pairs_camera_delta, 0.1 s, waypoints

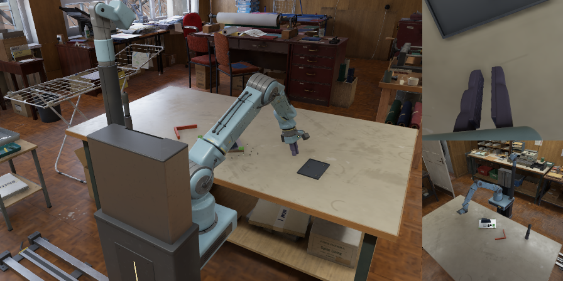R 383 56 1545, 28 93 23, -68 36 -64, 11. Base. Camera 1543, -2 -90 -44

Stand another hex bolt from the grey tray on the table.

position x=+14 y=+15 z=-28 rotation rx=-6.1 ry=+1.1 rz=-7.0 | base forward=+0 left=+0 turn_left=+0.0
